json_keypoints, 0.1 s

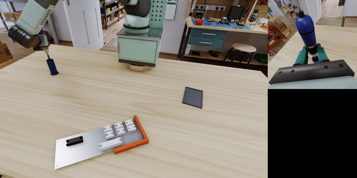R 268 -492 956, -77 -44 -45, -49 87 -1, 32. Camera 897 161 1247, -77 -16 -61, -23 97 3
{"arm": {"points": [360.7, -439.0, 1010.0, 280.7, -514.7, 955.7, 254.9, -469.1, 955.4]}}

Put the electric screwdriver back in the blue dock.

{"arm": {"points": [361.3, -438.9, 987.2, 273.3, -500.7, 932.9, 263.3, -483.0, 932.8]}}
